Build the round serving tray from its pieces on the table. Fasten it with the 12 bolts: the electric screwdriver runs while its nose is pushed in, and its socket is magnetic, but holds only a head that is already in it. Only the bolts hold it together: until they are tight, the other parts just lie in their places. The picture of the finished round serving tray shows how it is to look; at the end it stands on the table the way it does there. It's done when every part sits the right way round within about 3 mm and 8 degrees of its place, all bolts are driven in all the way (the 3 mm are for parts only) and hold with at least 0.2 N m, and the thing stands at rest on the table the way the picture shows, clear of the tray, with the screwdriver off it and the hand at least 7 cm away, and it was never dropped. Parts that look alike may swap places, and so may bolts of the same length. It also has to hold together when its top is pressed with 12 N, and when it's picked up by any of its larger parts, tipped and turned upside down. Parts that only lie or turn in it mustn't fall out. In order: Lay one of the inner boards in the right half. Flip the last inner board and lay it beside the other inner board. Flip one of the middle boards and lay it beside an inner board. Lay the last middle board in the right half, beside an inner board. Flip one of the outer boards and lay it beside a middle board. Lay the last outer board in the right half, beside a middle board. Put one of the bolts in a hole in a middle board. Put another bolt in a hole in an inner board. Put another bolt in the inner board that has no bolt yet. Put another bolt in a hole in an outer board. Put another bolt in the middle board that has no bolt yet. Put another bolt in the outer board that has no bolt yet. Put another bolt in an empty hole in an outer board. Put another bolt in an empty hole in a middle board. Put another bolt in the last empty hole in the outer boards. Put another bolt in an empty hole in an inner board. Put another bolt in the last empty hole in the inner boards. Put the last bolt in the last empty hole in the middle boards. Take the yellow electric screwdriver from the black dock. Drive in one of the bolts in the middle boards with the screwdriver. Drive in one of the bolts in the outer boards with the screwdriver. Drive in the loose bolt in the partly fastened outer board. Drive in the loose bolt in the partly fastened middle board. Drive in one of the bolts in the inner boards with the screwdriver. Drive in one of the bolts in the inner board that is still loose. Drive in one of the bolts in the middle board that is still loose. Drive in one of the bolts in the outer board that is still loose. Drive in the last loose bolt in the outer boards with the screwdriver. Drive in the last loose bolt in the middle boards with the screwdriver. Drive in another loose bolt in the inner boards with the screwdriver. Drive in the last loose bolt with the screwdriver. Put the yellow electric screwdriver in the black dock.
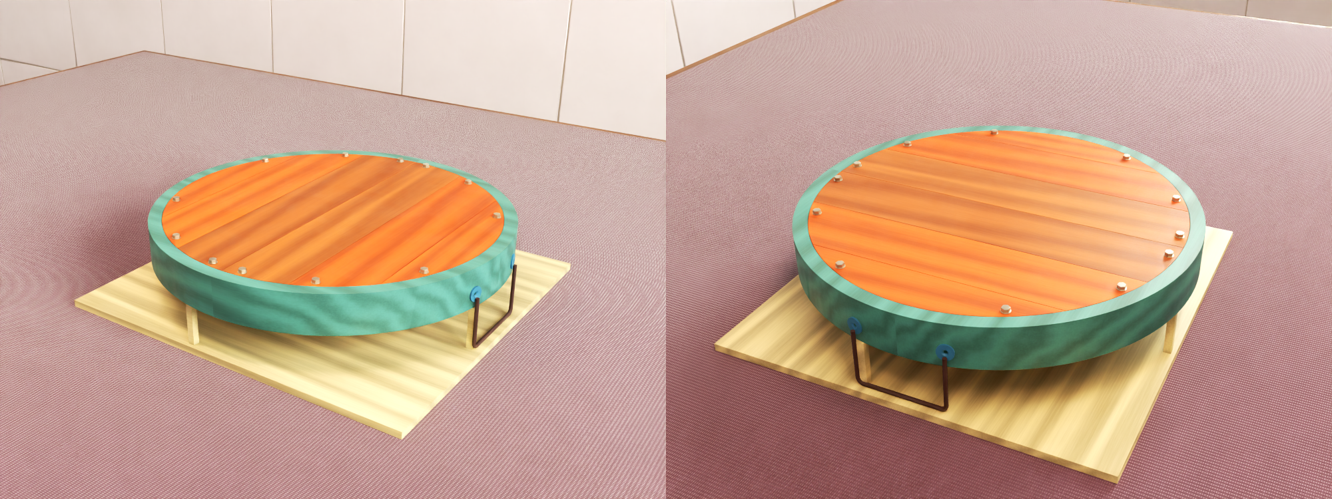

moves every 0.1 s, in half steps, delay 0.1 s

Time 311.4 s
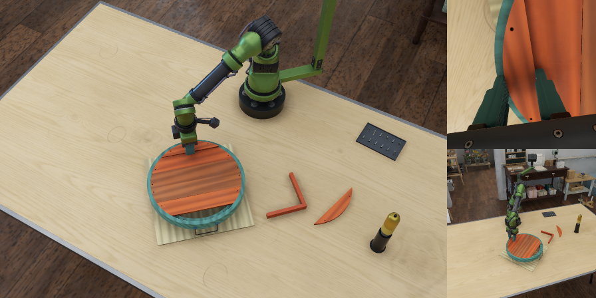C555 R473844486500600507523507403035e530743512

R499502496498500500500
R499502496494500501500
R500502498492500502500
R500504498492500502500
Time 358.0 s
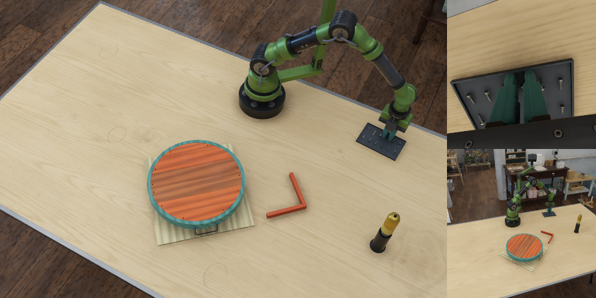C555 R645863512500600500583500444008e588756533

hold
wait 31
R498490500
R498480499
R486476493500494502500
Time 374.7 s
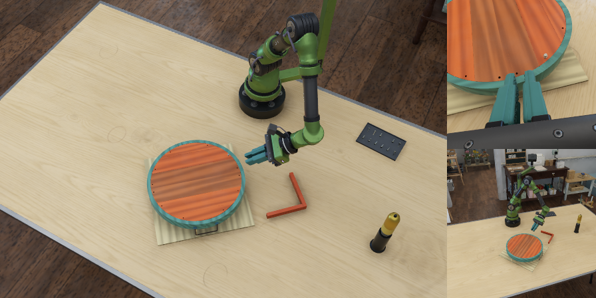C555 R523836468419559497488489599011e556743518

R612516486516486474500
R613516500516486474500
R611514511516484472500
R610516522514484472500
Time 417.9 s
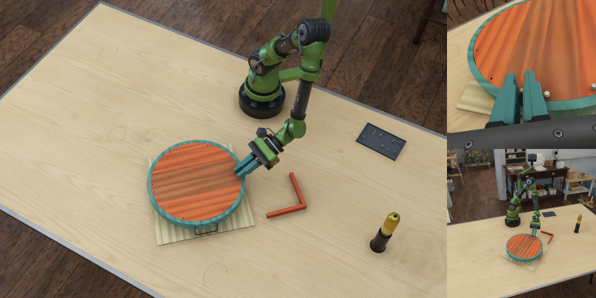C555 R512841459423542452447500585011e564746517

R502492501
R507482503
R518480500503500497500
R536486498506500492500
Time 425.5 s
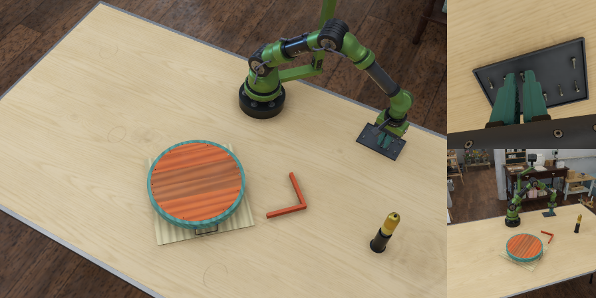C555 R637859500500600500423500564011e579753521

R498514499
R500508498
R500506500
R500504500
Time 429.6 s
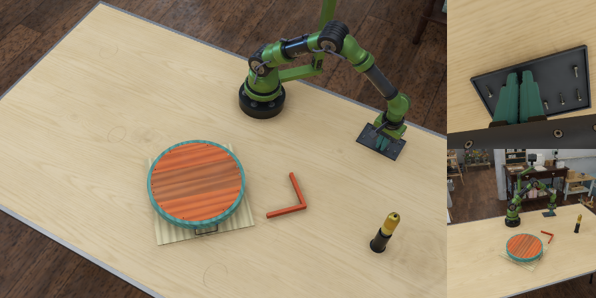C555 R635860499500600500424500565006e579753520

R420486467499510515500
R403486463498514517500
R397484462498514519500
R395484463497514521500
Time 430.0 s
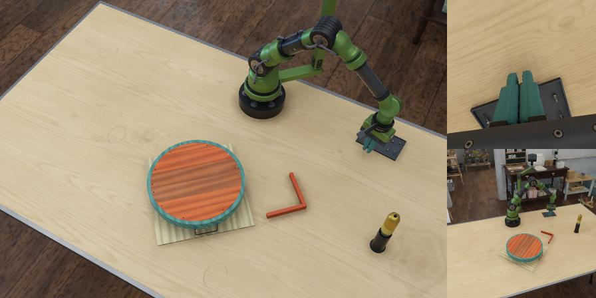C555 R617856492489599499430493571006e571748521

R392482461495516524500
R392480459496518526500
R393478457494518526500
R393478455492518527500
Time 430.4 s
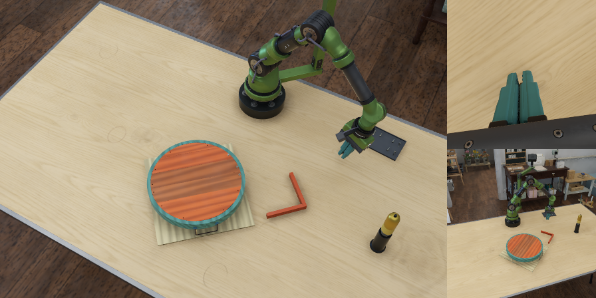C555 R597852485475597499439485578006e566745521

R395478455492518527500
R395478457492518527500
R393476457492518527500
R392476459490516527500
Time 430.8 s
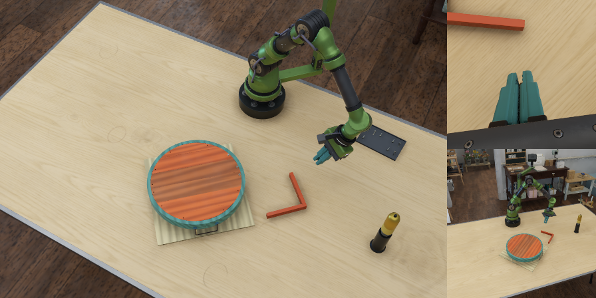C555 R575848475457590498454480586006e563744521

R393478465490516527500
R393478472488516527500e500502498
R389478481486516528500
R387476491486514528500
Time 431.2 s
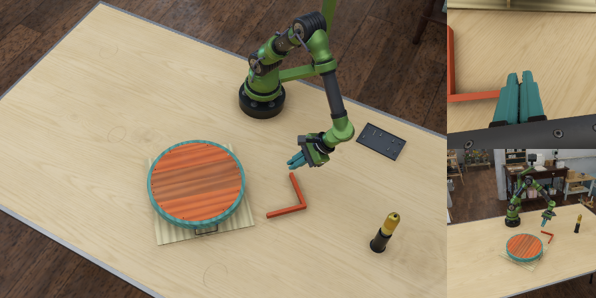C555 R549842467438578498471479593006e561744520

R385474502484514528500
R388474514484514528500
R395476533484514528500
R401482550484512528500
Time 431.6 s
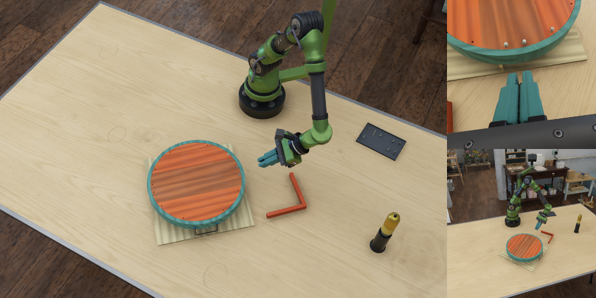C555 R528837468425566497483485597006e559742520

R413492566482510527500
R429502572483510524500
R448504568487508522500
R465504553490506517500
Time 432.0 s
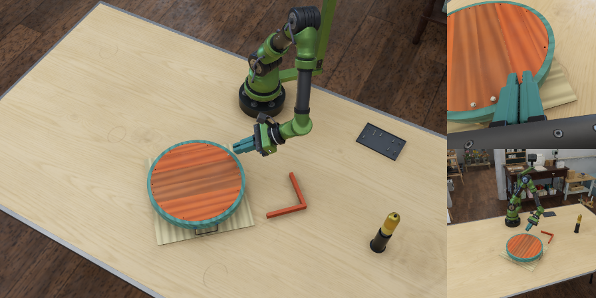C555 R509835480413550496493495600006e557741523

R481504533494504510500
R492504518
R496502509
R497500505500500500500
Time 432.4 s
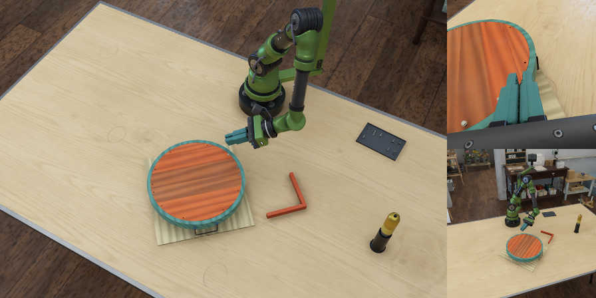C555 R503836488409542497496500600006e559741523

R499500502
R500502502
hold
hold
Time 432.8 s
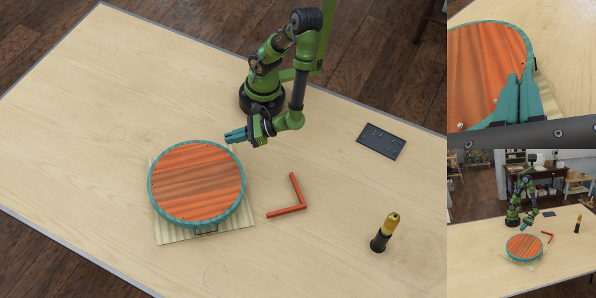C555 R503836489409542497496500600006e559741523

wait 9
R494500499
R482500500
R465502500
R449506500
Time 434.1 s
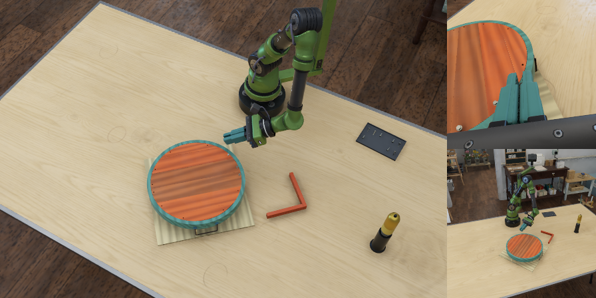C555 R501836489409542497497500600006e558741523

R438508500
R438506500
R451508499
R473512498
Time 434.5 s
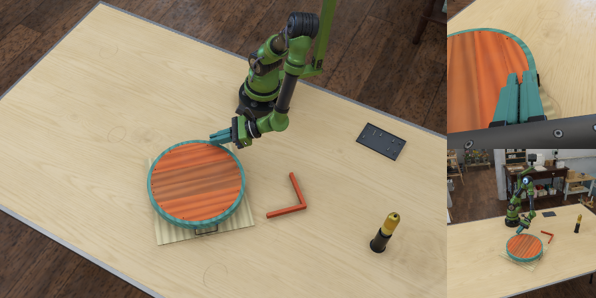C555 R489838489409542497497500600006e556742518

R492514500
R500510500
R500508500
hold
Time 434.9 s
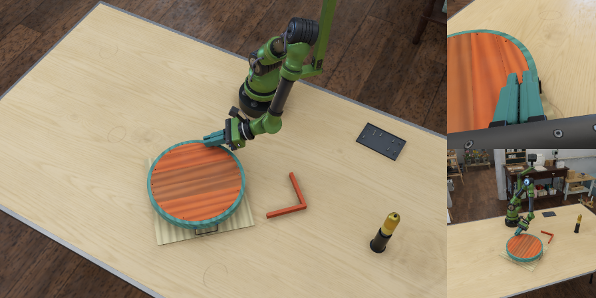C555 R486840489409542497496500600006e556744515

R500502498
hold
R498502500
hold
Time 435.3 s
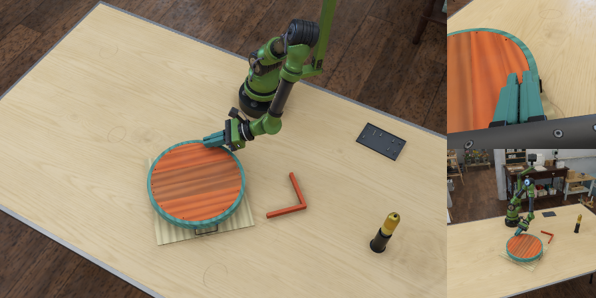C555 R486841488409542497496500600006e556745514

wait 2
R502500501
hold
R500500500
hold
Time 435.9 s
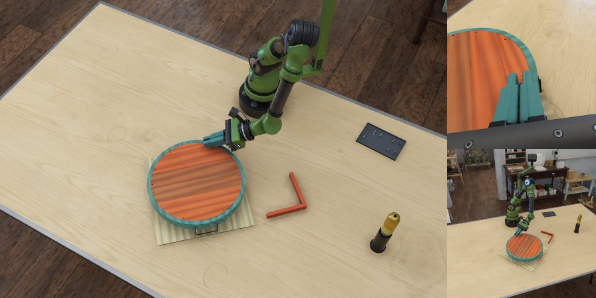C555 R486841489409542497496500600006e556745514

hold
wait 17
R500500500500500500515
R500500500500500500505
hold
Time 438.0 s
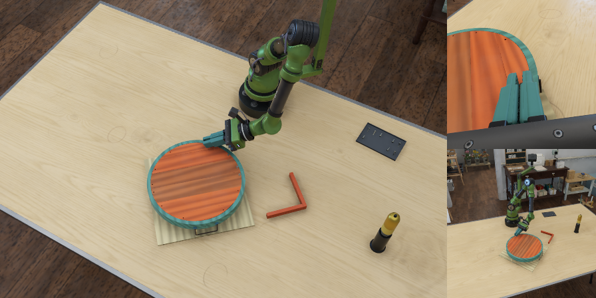C555 R485841489409542497496500600006e556745514

hold
hold
hold
R502496500
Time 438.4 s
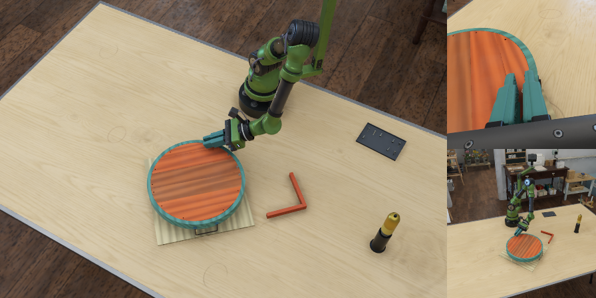C555 R485841489409542497496500600011e556745514

R506484499
R512476491501500498500
R525476474504498493500
R539480454509494488500
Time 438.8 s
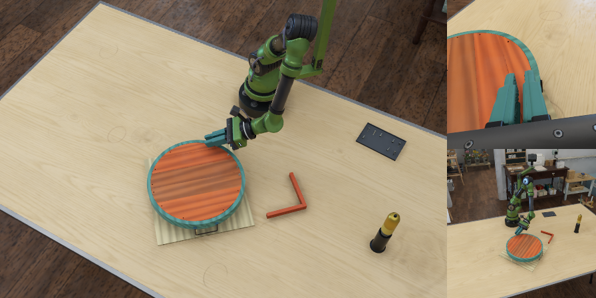C555 R487838487410544497496499600011e555743517

R557486437514492482500
R572492432518490479500
R585496435518490479500
R594500445518488479500
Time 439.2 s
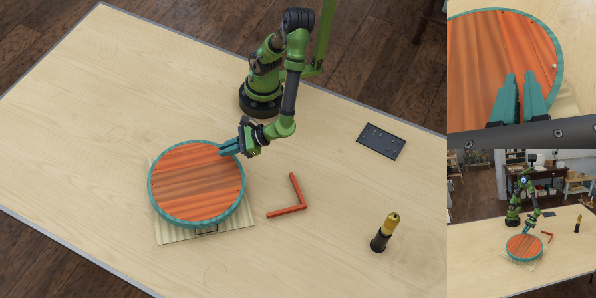C555 R501835474417555497490489599011e553740522

R601506458515488478500
R604510470515486478500
R608512479515486478500
R610514489515486478500
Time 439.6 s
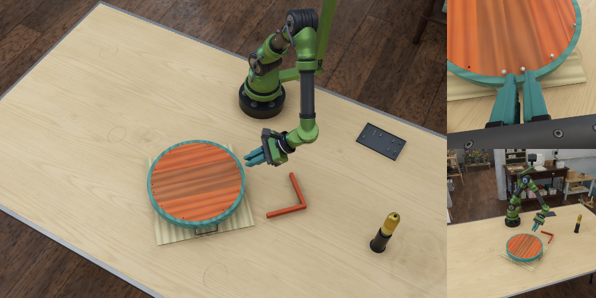C555 R526836466428569497476479595011e556741521

R611512499513486476500
R610512507513486476500
R610514515513484478500
R610516524511484479500
